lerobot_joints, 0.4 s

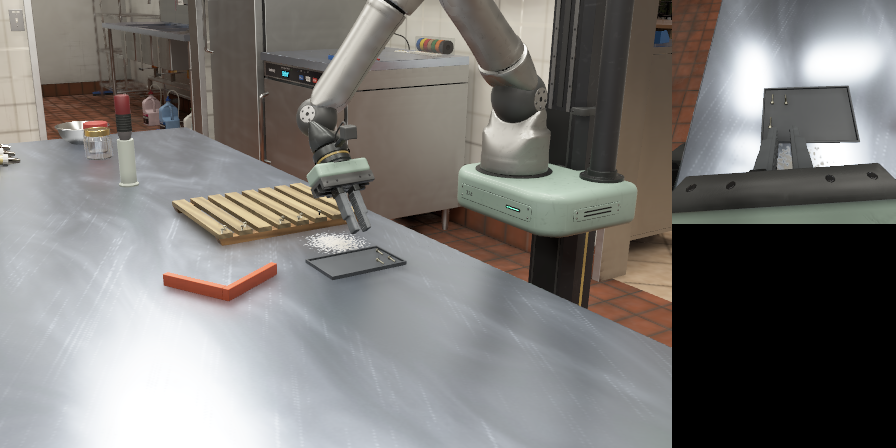R joints -15 39 -22 112 65 61 33, 504 115 52, -5 63 -78, 100 7 0, 14. Torso joints 446. Base. Camera 1164 1214 455, -46 -83 -30, -87 49 0
{"j1.pos": -14.6, "j2.pos": 39.2, "j3.pos": -21.9, "j4.pos": 112.3, "j5.pos": 64.7, "j6.pos": 61.1, "j7.pos": 33.2, "grip.pos": 13, "t1.pos": 446.0, "forward.pos": 0.0, "left.pos": 0.0, "turn_left.pos": 0.0}

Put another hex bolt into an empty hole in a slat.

{"j1.pos": -9.7, "j2.pos": 44.5, "j3.pos": -16.4, "j4.pos": 110.7, "j5.pos": 71.6, "j6.pos": 66.4, "j7.pos": 26.8, "grip.pos": 13, "t1.pos": 446.1, "forward.pos": 0.0, "left.pos": 0.1, "turn_left.pos": 0.0}
